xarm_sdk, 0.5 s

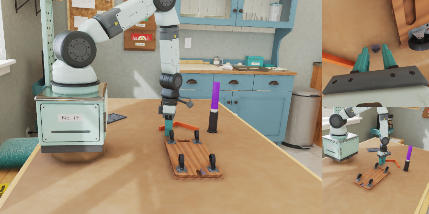R 358 143 25, 0 -1 -100, -26 -97 1, 34. Camera 144 -1026 453, 14 95 -26, 99 -14 4
arm.set_servo_cartesian([358.5, 143.2, 25.3, 179.5, -0.1, -14.8])
arm.set_gripper_position(307)

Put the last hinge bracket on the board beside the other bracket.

arm.set_servo_cartesian([359.0, 143.1, 13.4, 179.6, -0.2, -14.9])
